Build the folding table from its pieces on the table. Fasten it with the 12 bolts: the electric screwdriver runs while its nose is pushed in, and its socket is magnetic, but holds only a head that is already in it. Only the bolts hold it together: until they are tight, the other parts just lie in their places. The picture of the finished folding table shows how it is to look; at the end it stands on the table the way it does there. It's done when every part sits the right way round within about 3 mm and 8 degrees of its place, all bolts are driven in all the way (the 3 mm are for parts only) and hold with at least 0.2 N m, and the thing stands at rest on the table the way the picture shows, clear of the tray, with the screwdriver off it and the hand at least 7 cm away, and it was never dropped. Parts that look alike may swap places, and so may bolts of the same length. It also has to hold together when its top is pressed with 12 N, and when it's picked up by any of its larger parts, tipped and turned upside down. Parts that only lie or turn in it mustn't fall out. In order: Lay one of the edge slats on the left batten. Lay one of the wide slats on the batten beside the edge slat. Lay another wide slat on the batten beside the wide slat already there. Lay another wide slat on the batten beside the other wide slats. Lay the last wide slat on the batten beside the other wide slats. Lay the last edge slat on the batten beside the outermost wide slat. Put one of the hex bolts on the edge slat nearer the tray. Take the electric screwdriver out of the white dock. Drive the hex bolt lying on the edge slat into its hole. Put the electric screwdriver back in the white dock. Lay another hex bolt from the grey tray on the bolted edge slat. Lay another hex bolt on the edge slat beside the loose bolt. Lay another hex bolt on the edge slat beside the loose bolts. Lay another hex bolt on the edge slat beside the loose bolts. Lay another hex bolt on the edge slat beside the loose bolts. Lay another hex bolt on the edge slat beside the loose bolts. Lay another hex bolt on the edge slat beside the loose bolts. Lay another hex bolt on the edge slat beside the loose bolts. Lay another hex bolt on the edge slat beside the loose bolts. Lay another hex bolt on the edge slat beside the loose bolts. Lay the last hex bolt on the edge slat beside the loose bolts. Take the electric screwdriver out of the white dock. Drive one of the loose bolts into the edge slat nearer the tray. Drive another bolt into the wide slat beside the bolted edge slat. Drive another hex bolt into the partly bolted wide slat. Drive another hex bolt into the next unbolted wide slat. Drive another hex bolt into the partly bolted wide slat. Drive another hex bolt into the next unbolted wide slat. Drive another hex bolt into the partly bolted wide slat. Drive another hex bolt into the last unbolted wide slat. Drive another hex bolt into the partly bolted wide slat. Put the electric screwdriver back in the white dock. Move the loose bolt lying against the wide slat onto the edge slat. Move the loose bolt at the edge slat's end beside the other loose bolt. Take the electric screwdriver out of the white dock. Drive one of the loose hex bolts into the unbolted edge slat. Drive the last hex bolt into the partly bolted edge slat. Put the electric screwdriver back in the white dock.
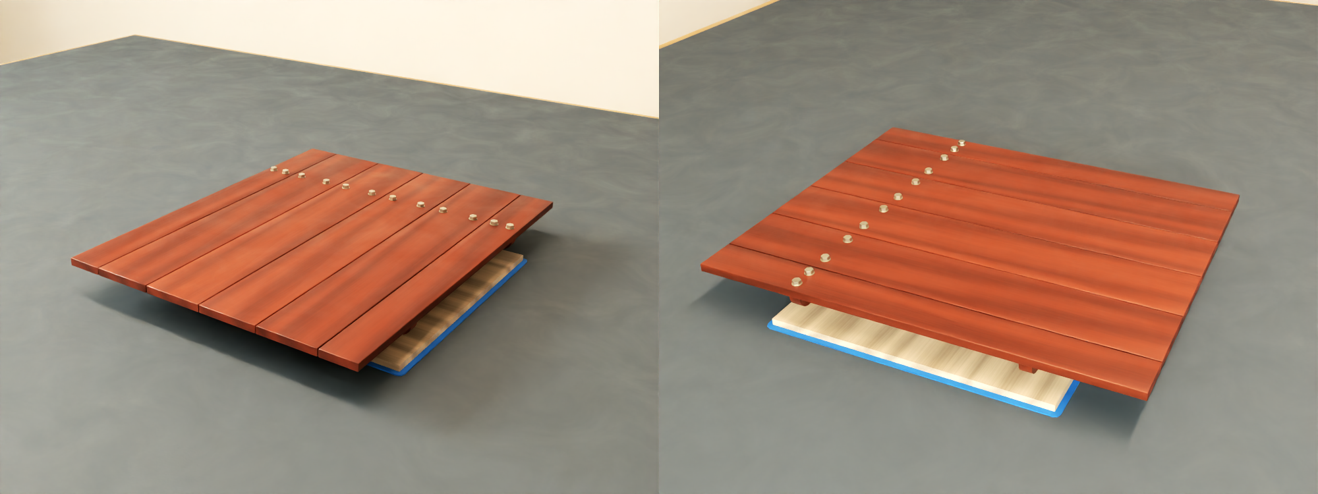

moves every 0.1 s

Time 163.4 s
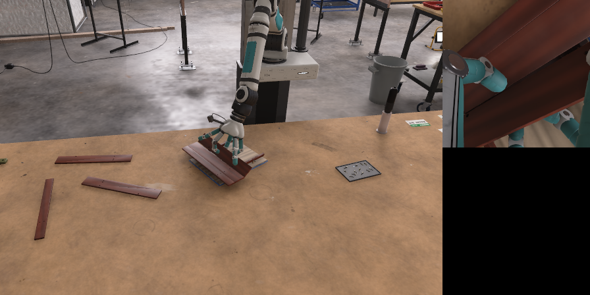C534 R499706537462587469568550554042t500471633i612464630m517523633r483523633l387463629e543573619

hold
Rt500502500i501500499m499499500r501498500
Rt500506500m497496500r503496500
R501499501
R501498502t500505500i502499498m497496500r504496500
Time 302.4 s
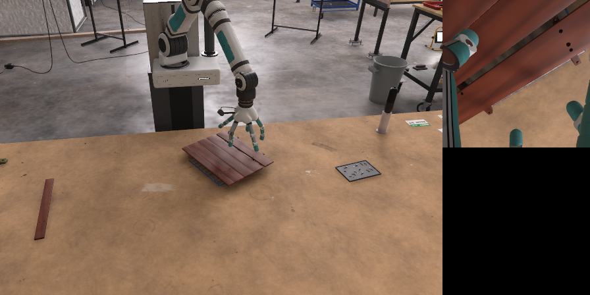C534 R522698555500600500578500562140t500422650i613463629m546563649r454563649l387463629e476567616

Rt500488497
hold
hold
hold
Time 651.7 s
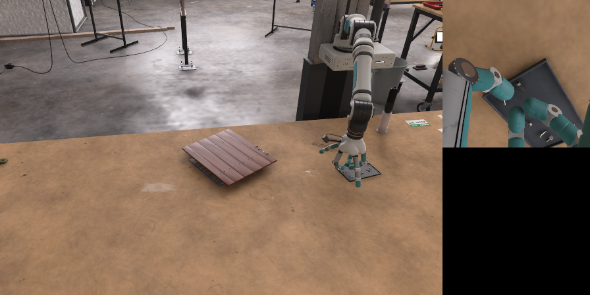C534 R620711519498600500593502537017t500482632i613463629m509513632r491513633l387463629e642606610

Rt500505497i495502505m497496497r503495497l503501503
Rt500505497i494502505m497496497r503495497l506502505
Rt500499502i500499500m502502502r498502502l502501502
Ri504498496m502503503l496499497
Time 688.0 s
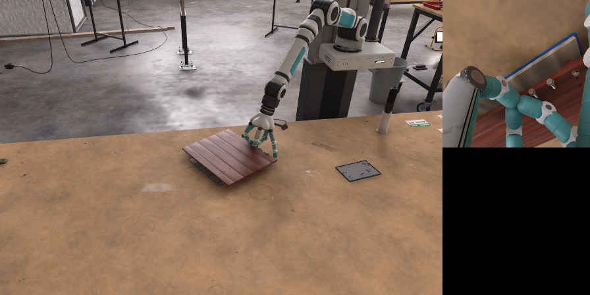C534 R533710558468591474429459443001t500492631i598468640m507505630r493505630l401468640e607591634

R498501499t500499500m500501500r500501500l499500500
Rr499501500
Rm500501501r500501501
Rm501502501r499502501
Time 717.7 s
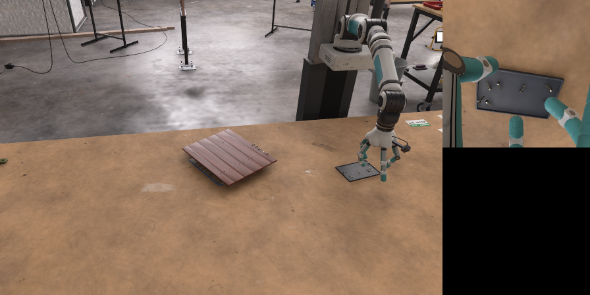C534 R642698512500600499409500541069t500457645i613463629m525535645r475534645l387463629e652604609

R498499503500488500500t500506493m497495493r504495493
R496499505501480500500t500508491m496494491r505494491
R495500506501473500500t500506493
R494500506500469499500t500507495m496495495r504495495
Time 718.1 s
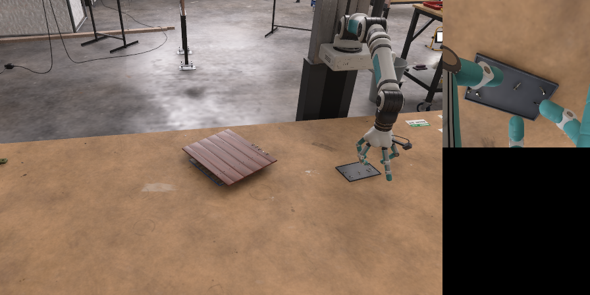C534 R641698513500600500401500515051t500467635i613464629m520527635r481527635l387463629e652603609

R494500506500467499500t500507498m495494498r504494498
R494500506500466500500t500506499m494492499r506492499
R495500507500466500500t500505499m494491499r506491499
R495500507501466499500t500504500r506491500
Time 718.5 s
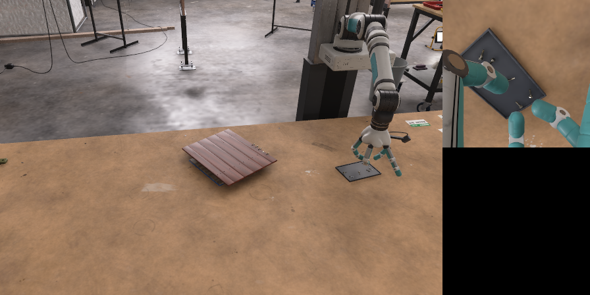C534 R639699515501600500406501466032t500474633i613464629m514519633r486519633l387463629e650600610

R494500506501466499500t500504500m497495499r503495499
R494500506500466500500t500505500m497496500r502497500
R494500506500466500500t500505500
R495500507501466499500t500505500r501499500
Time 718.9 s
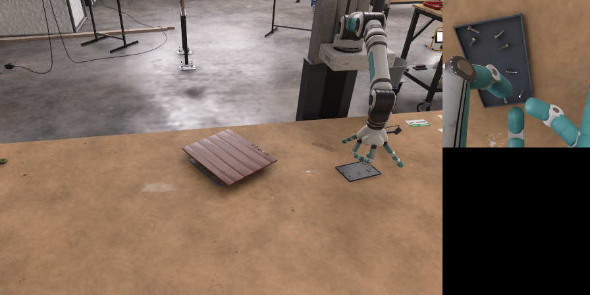C534 R636699518501600501434501425020t500480633i613464629m510514633r490514633l387463629e649598611

R495501506501466499500t500501499m499499499r501498499
R495500506500467499500t500504497i498501502m497496497r503495497l503501503
R494502506500468499500t500507495i494502505m495494495r505493495l506502505
R495512506500472500500i493502506l506502505
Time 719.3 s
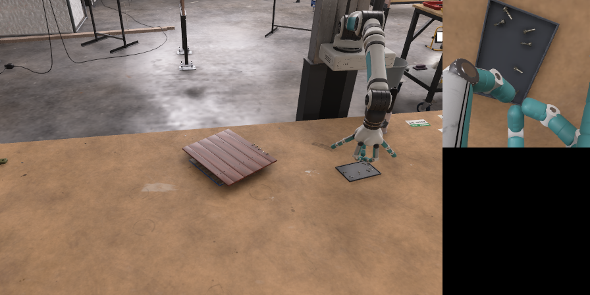C534 R634700520502600502478502403010t500486630i611464631m507510630r493510630l390464632e648597611

R497523505500478500500t500498503i502499498m502503502r498503502l497499497
R499525503500488500500
R499520501500496500500r498505503
R499511501
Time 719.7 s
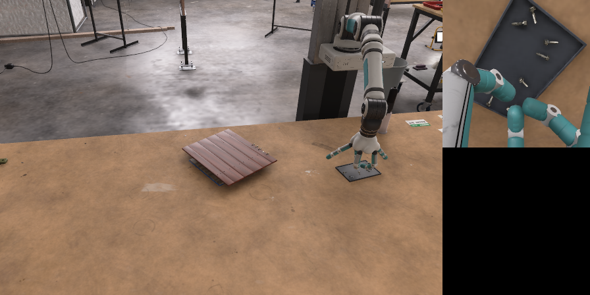C534 R633710521501600502499502400014t500484632i612464630m509512632r491512632l388464630e648602610

hold
hold
hold
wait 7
R501501501
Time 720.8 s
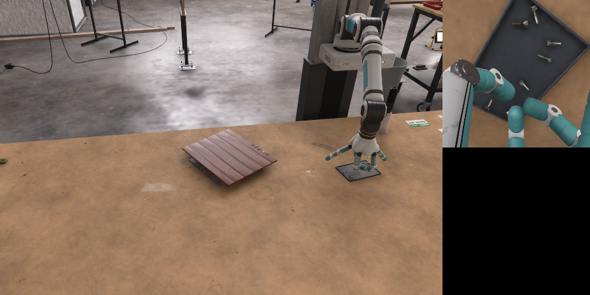C534 R633711521501600502498502400016t500484633i612464630m509513632r491513632l387463629e647603610

R503506501
R505511502
R505512502
R503511502
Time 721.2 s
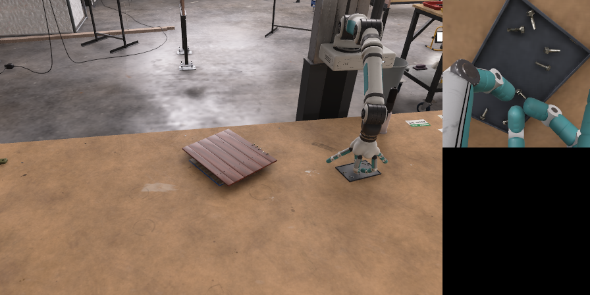C534 R634715521501600502498502400016t500484633i612464630m509513632r491513632l387463629e648605609

R501509501
R500507501
hold
hold
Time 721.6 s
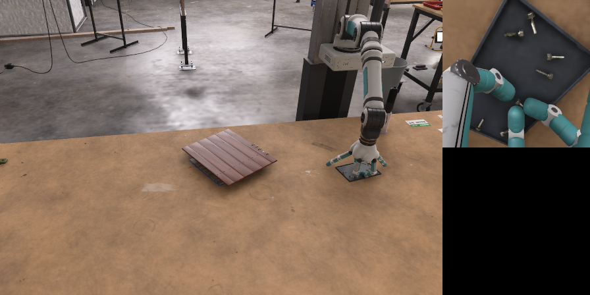C534 R635718521501600502498502400015t500484633i612464630m509513632r491513632l387463629e648607609

hold
R500500501
hold
Rt500502500m499499501r501498501
Rt500501499m500499500r500499500l501500501
Rt500503498i497501502m498498499r502498499l504501503
Rt500505497i494502505m497496497r503496497l506502505
Rt500505497i494502505l506502505
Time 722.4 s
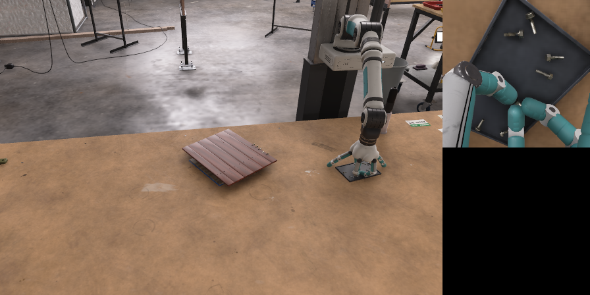C534 R635718521501600502498502400008t500488630i608465633m508510631r493509631l392465633e648607609

Ri494502505l506502505
Rt500500501i494502505m499500500r501500500l506502505
R499500501i494502504m499500500l506502504
Ri494502504l506502504
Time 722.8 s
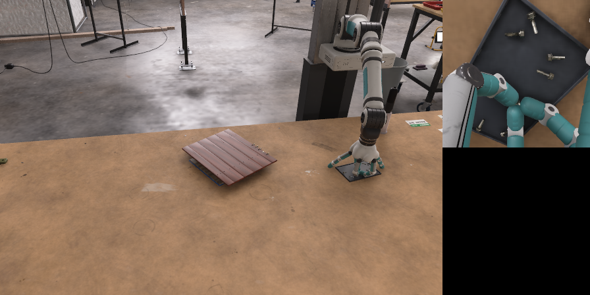C534 R635718521501600502498502400006t500489630i603467637m508509631r493508631l396466636e648608609

Ri496501503r501500500l506502504
R500499501t500501500
hold
Ri498500501m498499500l504501503
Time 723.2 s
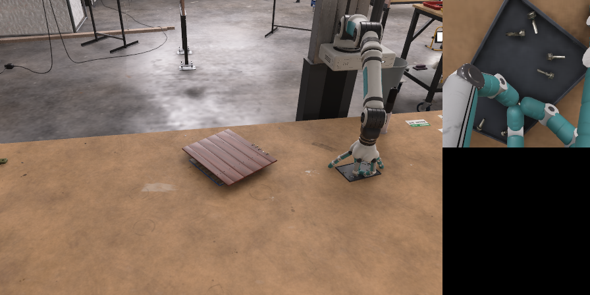C534 R634718521501600503498503400006t500490630i602467638m508509631r493508631l397466637e648607609

Ri499500500
Rr502499500
Ri498501501
Rt500501500
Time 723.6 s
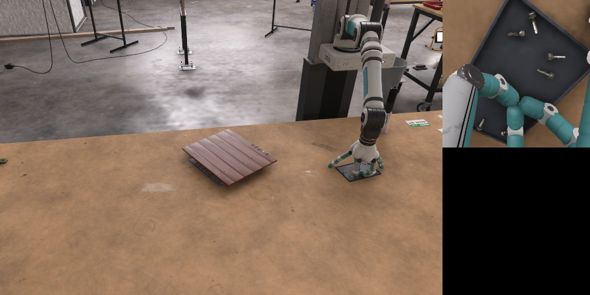C534 R634718521501600503498503400005t500490630i602467638m507509632r493508632l397466637e648607609

R501501500m498499499
R502502500r502499499
R501503500t500501500
Rl503502502
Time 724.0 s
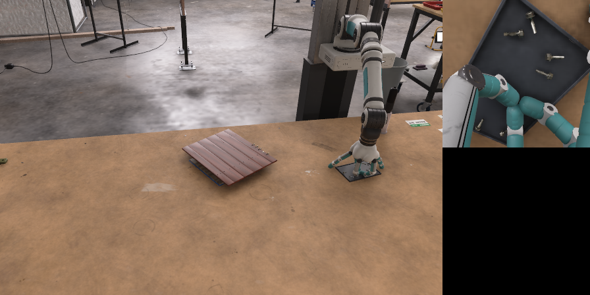C534 R635718521501600503498503400004t500491631i601467638m507508631r493507631l397466637e648608609

Rm498499499
R501502501499500500500
Rl504502503
hold
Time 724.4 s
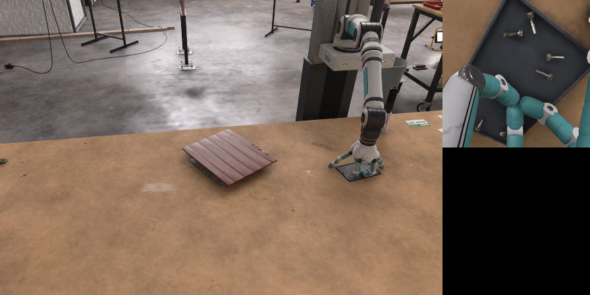C534 R635718521501600502498502400004t500491631i601467638m507508632r493507631l396466637e648608609

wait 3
Rt500502499
hold
R501501501
R500498501
R500494501r503499499
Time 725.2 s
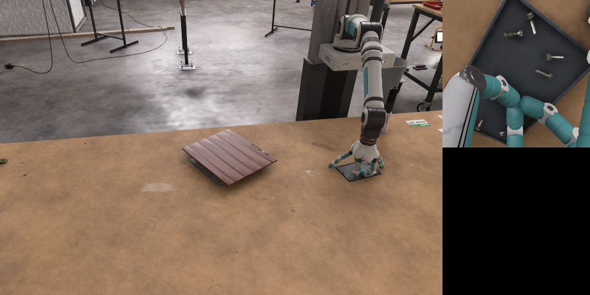C534 R635718521501600502499502400003t500492630i601467638m507508632r493507632l398466638e648607609

R501488501m497499499
R501484501
R500481501
R499484501
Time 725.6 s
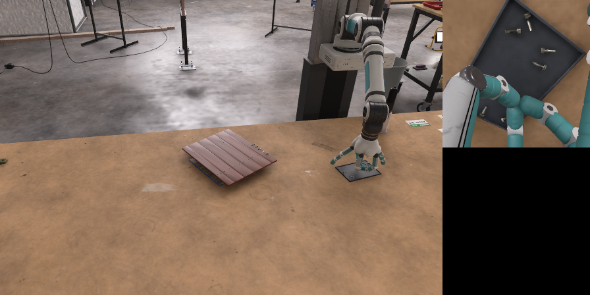C534 R635711521501600502499502400003t500492630i600468639m507508632r493507632l400467639e649603610

R499491501
hold
hold
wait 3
R500497501
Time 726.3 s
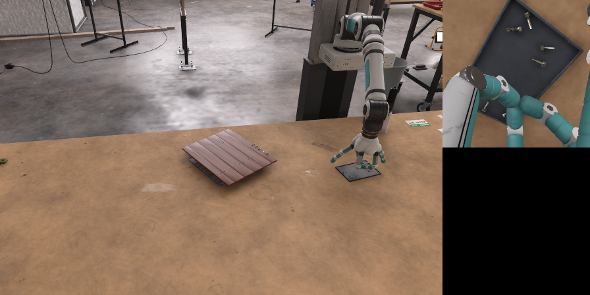C534 R635710521501600502498502400003t500492630i600468639m507508632r493507632l400467639e648602610

R500489501
R497481502
R486476506500503500500
R474477511499506501500r503499498
